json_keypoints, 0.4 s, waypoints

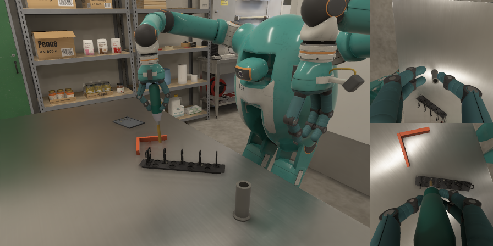R 511 -82 981, -5 5 -100, -86 51 7, 26, tips 0 -22 145, 12 22 146, -12 20 146. L 425 433 1040, 0 0 -100, 100 0 0, 22, tips 0 20 145, 12 -19 147, -12 -18 146. Base. Camera 883 732 1259, -48 -80 -36, -85 52 -2
{"right": {"points": [517.6, -88.1, 1100.4, 530.9, -93.4, 979.0, 491.5, -69.8, 982.4], "thumb": [0.0, -22.2, 144.8], "index": [11.5, 21.6, 146.1], "middle": [-11.5, 20.3, 146.4]}, "left": {"points": [424.9, 433.3, 1160.3, 445.9, 433.2, 1040.3, 404.1, 433.2, 1040.3], "thumb": [0.0, 20.3, 145.0], "index": [11.5, -18.8, 146.6], "middle": [-11.5, -18.4, 146.2]}, "base": [0.0, 0.0, 0.000]}

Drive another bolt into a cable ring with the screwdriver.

{"right": {"points": [518.1, -84.0, 1053.7, 525.7, -85.9, 932.9, 498.4, -69.7, 935.2], "thumb": [0.0, 4.4, 132.4], "index": [11.5, -1.4, 137.2], "middle": [-11.5, 0.0, 138.7]}, "left": {"points": [424.5, 432.1, 1160.9, 445.1, 432.9, 1040.8, 403.1, 432.8, 1041.0], "thumb": [0.0, 19.5, 145.0], "index": [11.5, -18.6, 146.5], "middle": [-11.5, -18.5, 146.2]}, "base": [0.2, 1.1, 0.000]}
